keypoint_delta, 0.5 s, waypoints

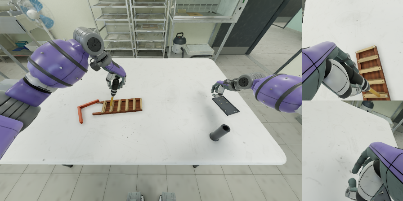R 395 473 445, -21 98 -3, 19 7 98, 5, tips 17 33 106, 18 61 108, 6 44 74, -10 40 66. L -181 344 383, -38 93 -3, -81 -35 -48, 22, tips 15 -25 124, 24 -62 125, 6 -61 126, -10 -43 56. Base. Head 0 50. Camera 1308, 0 77 64, 100 0 0

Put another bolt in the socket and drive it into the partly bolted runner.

R561536499547507518550503508t500500500i500500500m500500500r500500500 L501500500511505506487495492t502478494i498510497m500512495r500500500
